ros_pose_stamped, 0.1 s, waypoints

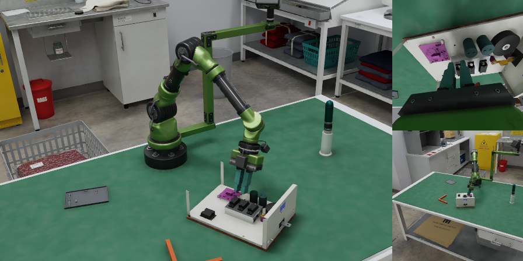R 418 83 74, 16 -31 -94, 89 45 0, 15. Camera 1417 -569 905, -79 40 -46, 47 88 -4
pose: {position: {x: 0.4176, y: 0.0827, z: 0.0744}, orientation: {x: 0.516, y: 0.838, z: -0.092, w: 0.151}}
gripper: {position: 0.0152}

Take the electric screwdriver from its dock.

pose: {position: {x: 0.4165, y: 0.0872, z: 0.0819}, orientation: {x: 0.516, y: 0.839, z: -0.088, w: 0.149}}
